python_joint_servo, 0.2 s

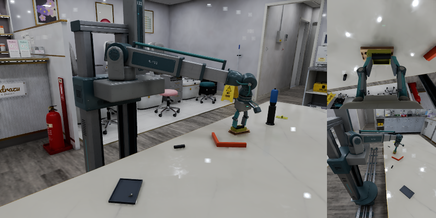R joints -35 79 91 93 10 -83 53, 529 389 55, -15 10 -98, -32 -95 -4, 48. Torso joints 671. Base. Camera 1033 -630 425, -70 66 -27, 69 73 0
arm.servo_j([-0.618, 1.381, 0.091, 0.093, 0.168, -1.457, 0.918])
arm.gripper.move(0.048)
torso.move(0.671)
base.move(0.000, 0.000, 0.000)

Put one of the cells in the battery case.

arm.servo_j([-0.627, 1.379, 0.094, 0.096, 0.145, -1.479, 0.936])
arm.gripper.move(0.043)
